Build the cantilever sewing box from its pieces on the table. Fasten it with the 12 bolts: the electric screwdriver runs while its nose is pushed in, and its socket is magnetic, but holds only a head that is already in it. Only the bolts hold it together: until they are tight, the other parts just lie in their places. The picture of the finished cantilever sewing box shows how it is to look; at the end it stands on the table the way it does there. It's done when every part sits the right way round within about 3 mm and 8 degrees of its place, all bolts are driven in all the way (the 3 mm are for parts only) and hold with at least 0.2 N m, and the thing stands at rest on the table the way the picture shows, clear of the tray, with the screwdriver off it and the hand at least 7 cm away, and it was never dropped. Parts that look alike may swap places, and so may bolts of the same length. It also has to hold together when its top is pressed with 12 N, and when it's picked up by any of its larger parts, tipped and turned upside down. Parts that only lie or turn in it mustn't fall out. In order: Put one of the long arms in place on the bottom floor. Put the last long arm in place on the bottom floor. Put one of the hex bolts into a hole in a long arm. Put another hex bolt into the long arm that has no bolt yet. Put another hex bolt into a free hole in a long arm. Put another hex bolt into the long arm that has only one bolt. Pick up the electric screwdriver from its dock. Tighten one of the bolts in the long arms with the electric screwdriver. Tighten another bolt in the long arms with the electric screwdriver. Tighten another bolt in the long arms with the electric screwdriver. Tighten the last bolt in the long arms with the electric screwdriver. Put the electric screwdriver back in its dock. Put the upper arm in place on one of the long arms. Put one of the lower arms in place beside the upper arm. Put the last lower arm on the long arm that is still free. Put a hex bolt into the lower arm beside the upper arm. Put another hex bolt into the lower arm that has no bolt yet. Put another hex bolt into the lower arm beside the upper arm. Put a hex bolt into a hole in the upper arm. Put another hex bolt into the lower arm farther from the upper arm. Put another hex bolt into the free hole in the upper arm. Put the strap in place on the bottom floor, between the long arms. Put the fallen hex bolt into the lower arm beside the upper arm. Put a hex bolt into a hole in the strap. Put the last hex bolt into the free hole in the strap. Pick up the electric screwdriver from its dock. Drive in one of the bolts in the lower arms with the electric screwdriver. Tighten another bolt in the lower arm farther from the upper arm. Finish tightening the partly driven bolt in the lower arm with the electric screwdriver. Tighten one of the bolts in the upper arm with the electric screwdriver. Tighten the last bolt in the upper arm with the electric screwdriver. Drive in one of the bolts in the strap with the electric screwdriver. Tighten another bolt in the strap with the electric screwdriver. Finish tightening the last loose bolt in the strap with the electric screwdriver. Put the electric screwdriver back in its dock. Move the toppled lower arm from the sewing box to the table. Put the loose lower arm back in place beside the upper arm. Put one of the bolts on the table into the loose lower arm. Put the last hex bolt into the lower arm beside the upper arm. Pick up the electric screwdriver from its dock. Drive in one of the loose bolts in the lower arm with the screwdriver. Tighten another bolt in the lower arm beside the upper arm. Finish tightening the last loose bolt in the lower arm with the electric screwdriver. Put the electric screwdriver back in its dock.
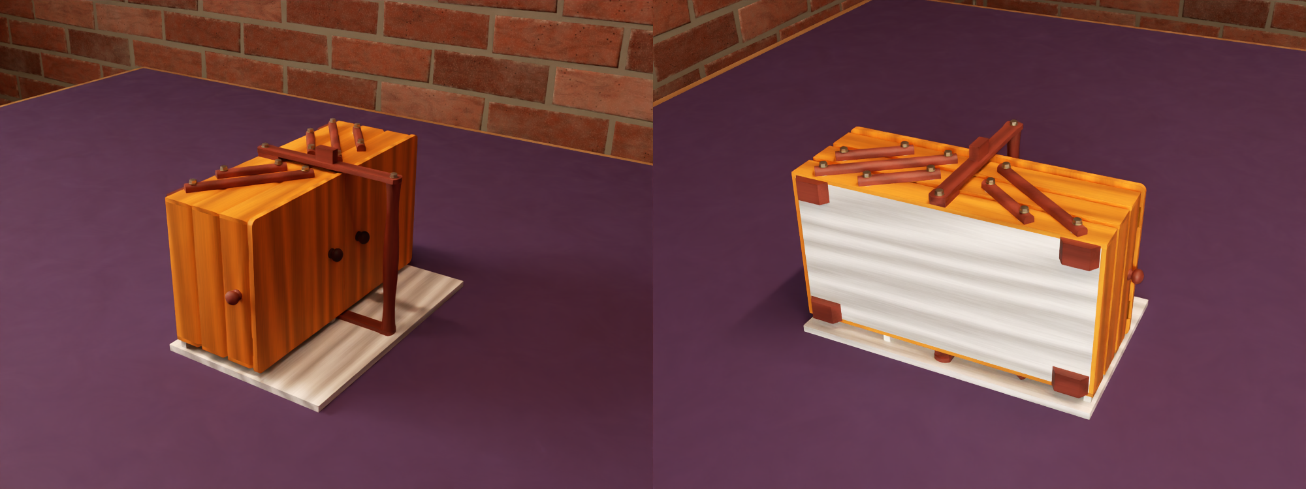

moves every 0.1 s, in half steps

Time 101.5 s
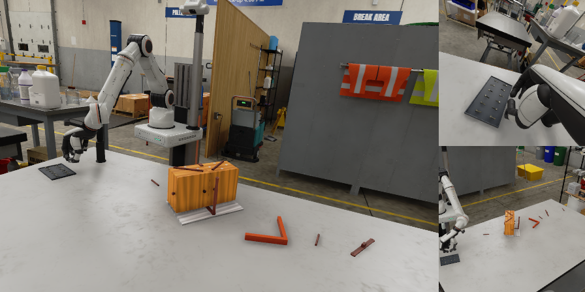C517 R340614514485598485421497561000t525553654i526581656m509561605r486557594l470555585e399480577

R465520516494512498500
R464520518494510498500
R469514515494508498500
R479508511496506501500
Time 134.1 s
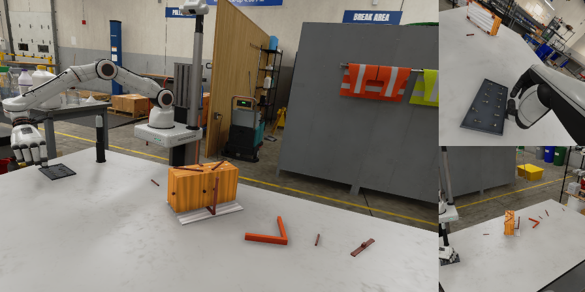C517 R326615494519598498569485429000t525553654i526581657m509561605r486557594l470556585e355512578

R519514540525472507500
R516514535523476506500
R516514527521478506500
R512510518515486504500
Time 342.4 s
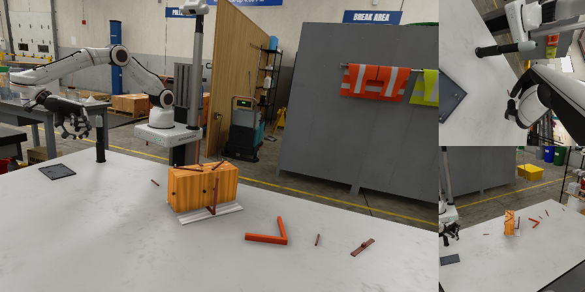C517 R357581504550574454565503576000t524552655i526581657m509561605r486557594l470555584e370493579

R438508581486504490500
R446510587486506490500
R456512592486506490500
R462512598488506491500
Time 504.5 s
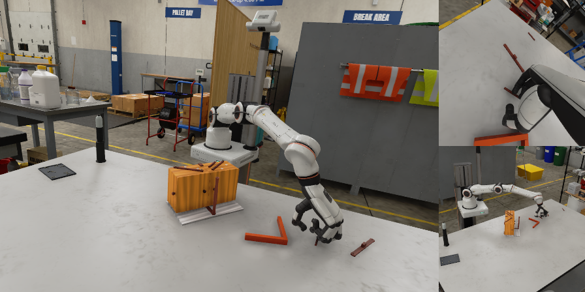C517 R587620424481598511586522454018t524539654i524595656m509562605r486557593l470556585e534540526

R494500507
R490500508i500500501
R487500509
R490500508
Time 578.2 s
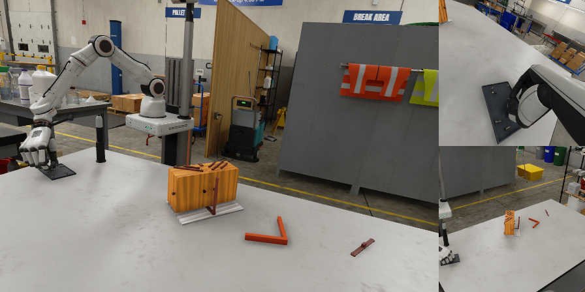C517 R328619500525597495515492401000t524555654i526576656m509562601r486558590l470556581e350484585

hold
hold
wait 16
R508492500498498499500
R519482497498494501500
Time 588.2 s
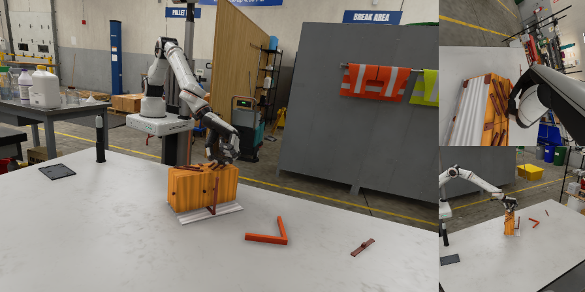C517 R511582467501588453600501503000t524555654i526576657m509562600r486558590l470556581e434480575

hold
hold
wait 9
R499498502
R500500500
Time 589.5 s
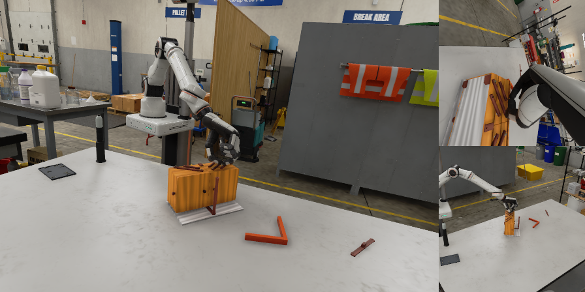C517 R511582467501588452600500503000t524555654i526576657m509562600r486558590l470556581e434480575

R500502500
hold
R499500502
hold
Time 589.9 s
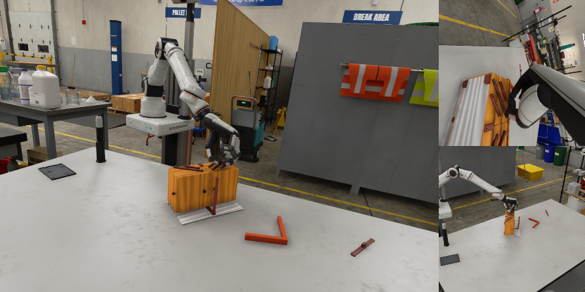C517 R511583466501588452600500503000t524555654i526576657m509562600r486558589l470556581e434480575

R499500502498500499500
R499498502496500499500
R499498502494500498500
R497496503492500500500
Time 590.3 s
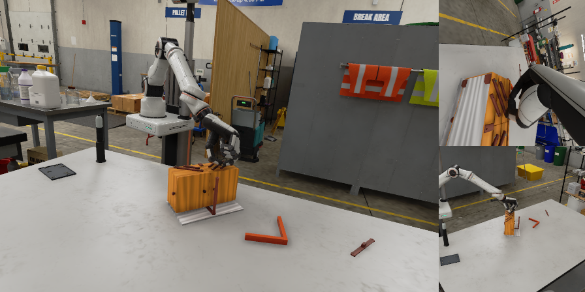C517 R511583466501587451600500503000t524555654i526576657m509562600r486558589l470556581e434480575

R497498505490500499500
R499496504490500499500
R499500504492500500500
R499498504492500500500
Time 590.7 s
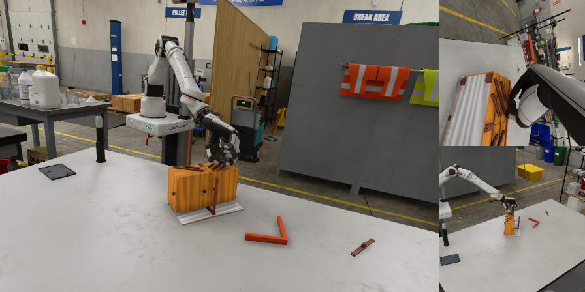C517 R511583466502583445600500503000t524555654i526576657m509562600r486558589l470556581e434478577

R499498504492500500500
R499496504492500500500
R499500504492500500500
R499498504492500500500
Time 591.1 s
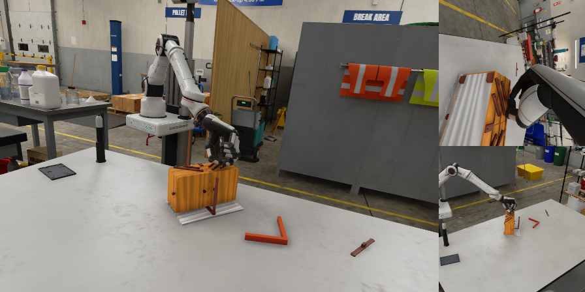C517 R511582466502580440600500503000t524555654i526576657m509562600r486558589l470556581e434476579

R498500506492500500500
R499498504492500500500
R499498504494500500500
R499496502494500498500
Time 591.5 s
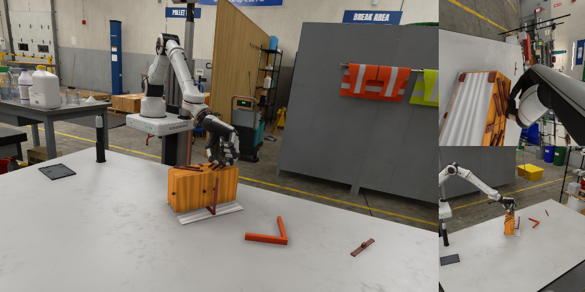C517 R511583467502576435600500503000t524555654i526576657m509562600r486558589l470556581e434475580

R499498504494500498500
R499500504494500500500
hold
R499498504496500501500
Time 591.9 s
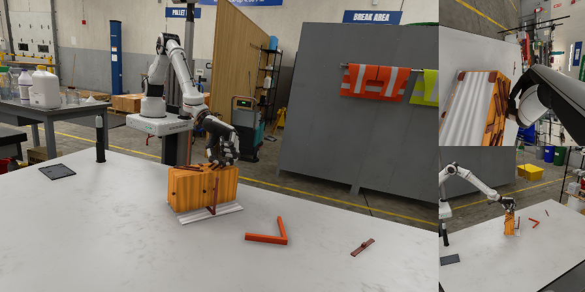C517 R512582467502574432600500503000t524555654i526576657m509562600r486558589l470556581e434475580

R499498504494500500500
R499498504494500498500
R497500503494500498500
R497500503494500500500
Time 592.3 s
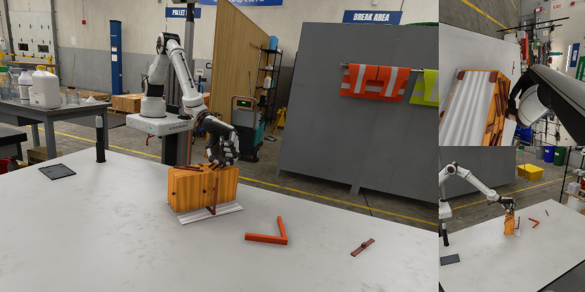C517 R511582467502571429600500503000t524555654i526576657m509562600r486558589l470556581e434474581

R499500504494500500500
R499498504494500500500
R499498504494500500500
R499498502492500500500
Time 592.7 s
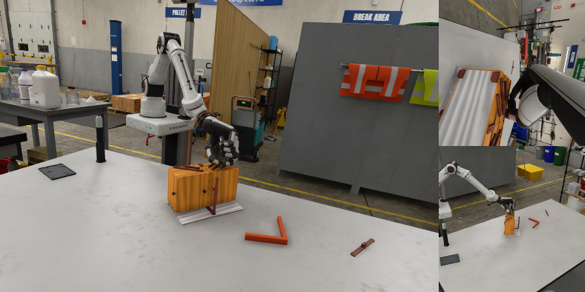C517 R511582467502567426600500503000t524555654i526576657m509562600r486558589l470556581e434473582

R499498504492500500500
R497498503494500498500
R497498503494500498500
R497500503494500500500
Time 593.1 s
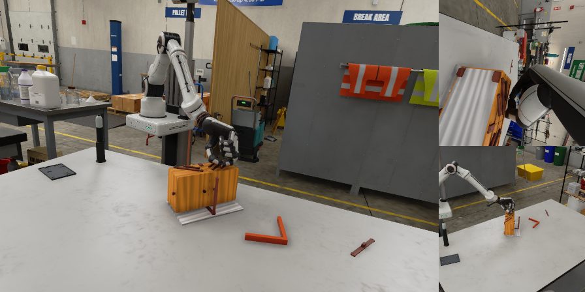C517 R511582467502564423600500502000t524555654i526576657m509562600r486558589l470556581e435473582

R501498504492498500500
R501496502492500500500
R499498504492500500500
R499500504490500499500
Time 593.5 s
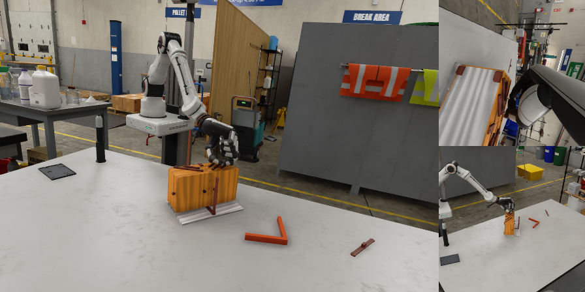C517 R511582467502559419600500503000t524555654i526576657m509562600r486558589l470556581e435473582

R499500504490500499500
R499500504490500499500
R497500503490500499500
R497500503
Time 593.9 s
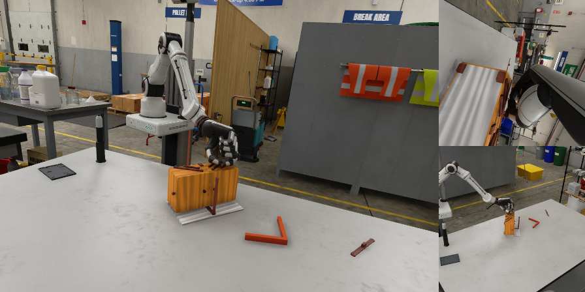C517 R511582468503553415600499503000t524555654i526576657m509562600r486558589l470556581e436473582

hold
hold
hold
hold
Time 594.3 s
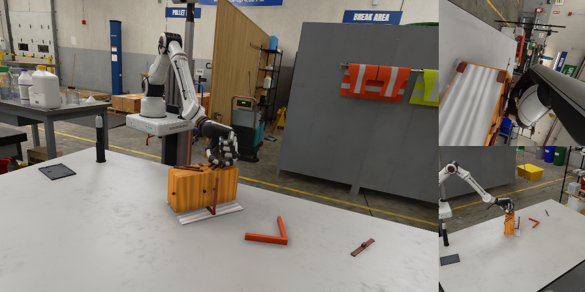C517 R511582468503552415600500503000t524555654i526576657m509562600r486558589l470556581e436473582

R499498502498500501500
R499498504494500500500
R499500504490500499500
R499502504487500501500
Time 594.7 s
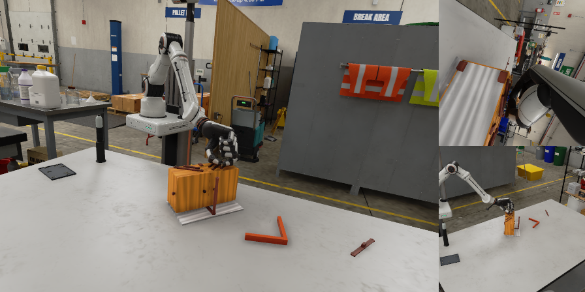C517 R511582468503547412600500503000t524555654i526576657m509562600r486558589l470556581e436474582

R499502504489500501500
R499502502492500500500
hold
hold
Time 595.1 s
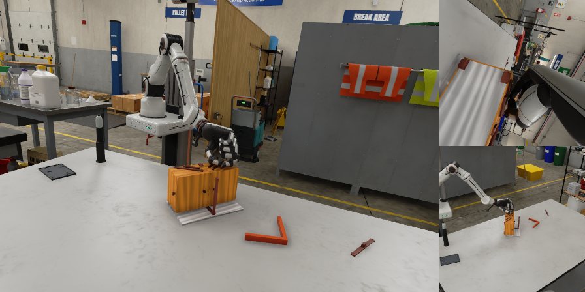C517 R511583468503543410600500503000t524555654i526576657m509562600r486558589l470556581e437475582

hold
hold
R499498502
hold
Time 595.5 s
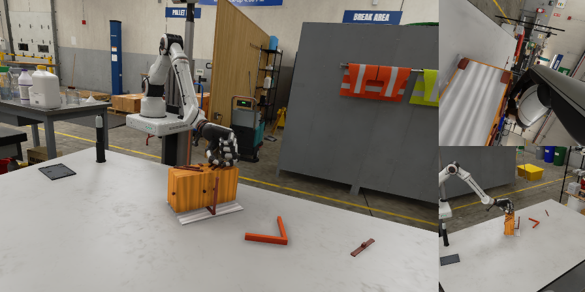C517 R512583468503543410600500503000t524555654i526576657m509562600r486558589l470556581e437475582

hold
hold
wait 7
Rt500501500
Rt500499500i500501500
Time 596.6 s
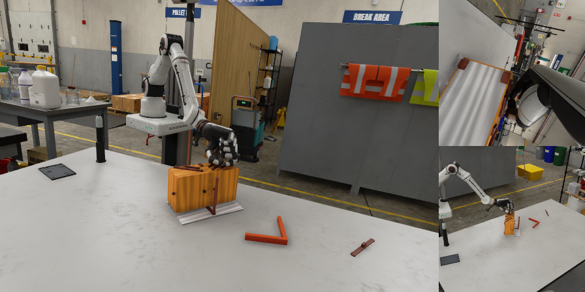C517 R512583468503543410600500503000t524555654i526576657m509562600r486558589l470556581e437475582

Rt500498500i500502500
Rt500497500i500503500
Rt500498500i499504500m500500502r500500502l500500501
Rt501500500m500500503r500500503l500499502
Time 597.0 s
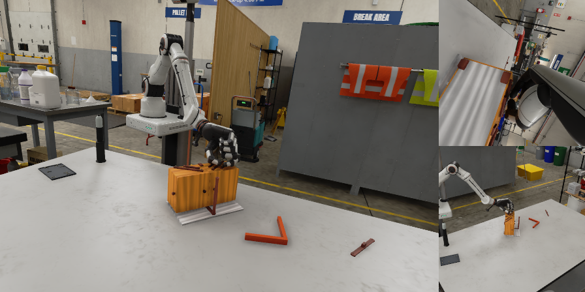C517 R512583468503543410600500503000t524552654i526580657m509562601r486558590l470556582e437475582

Rm500500504r500499503l500499503
Rr500500502
R499496504r500500502
R500494508m499500501
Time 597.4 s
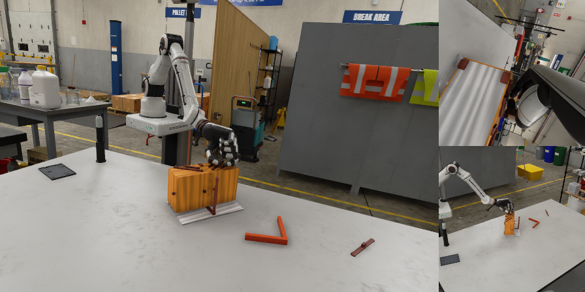C517 R512582468503543410600500503000t525553654i526581657m509562605r486557593l470555584e437475582

R499492510
R498494508
R498494508
R500494506504500499500
